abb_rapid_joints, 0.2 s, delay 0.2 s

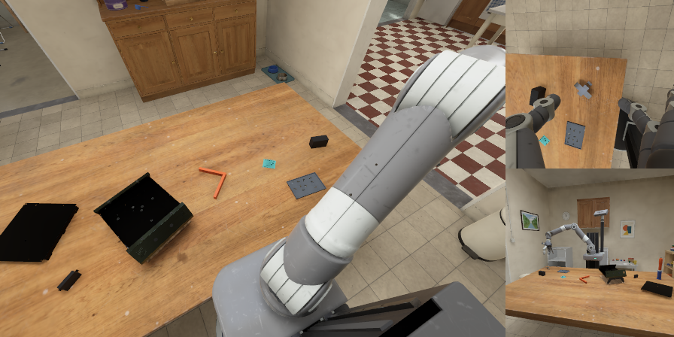R joints 74 32 -1 80 -8 72 78, 280 -619 230, 20 -7 -98, -98 -5 -19, 101, tips 0 -63 176, 30 124 157, 0 61 178, -30 125 157. Torso joints 679. Base. Camera 8 124 782, 56 -26 -79, -42 -91 0
MoveAbsJ [73.7,32.3,-1.2,79.6,-8.1,72.2,77.9], vmax, fine, tool0;
g_MoveTo 100.9;
Set_thumb [0.0,-63.2,175.8];
Set_index [30.3,124.5,157.1];
Set_middle [0.0,61.0,178.2];
Set_ring [-30.3,124.8,156.9];
Set_torso [679.1];
Set_base [0.0,0.0,0.0];

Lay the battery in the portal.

MoveAbsJ [73.8,33.4,5.8,81.9,-7.5,65.5,68.9], vmax, fine, tool0;
g_MoveTo 101.5;
Set_thumb [0.0,-63.6,175.8];
Set_index [30.3,124.6,157.0];
Set_middle [0.0,60.6,177.9];
Set_ring [-30.3,125.1,157.1];
Set_base [0.2,0.0,0.0];
